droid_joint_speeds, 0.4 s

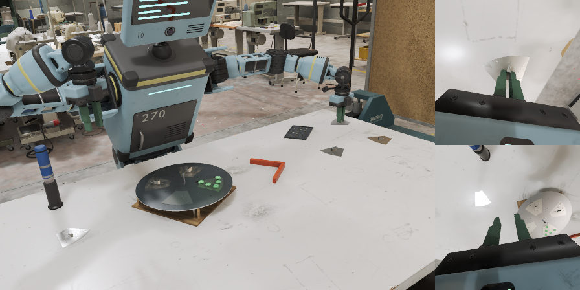R joints 146 72 -78 127 -61 112 34, 350 -328 288, 0 1 -100, -46 89 1, 30. L joints 135 99 -116 60 -85 77 142, 270 800 16, 0 1 -100, -2 100 1, 8. Torso joints 335. Base. Camera 1423 -567 645, -79 47 -39, 53 84 -6

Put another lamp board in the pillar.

[0.00, 0.00, 0.00, 0.00, 0.00, 0.00, 0.00, 0.73, 0.00, 0.01, 0.04, 0.01, -0.03, 0.03, 0.00, 1.00, 0.000, 0.000, 0.000, 0.000]
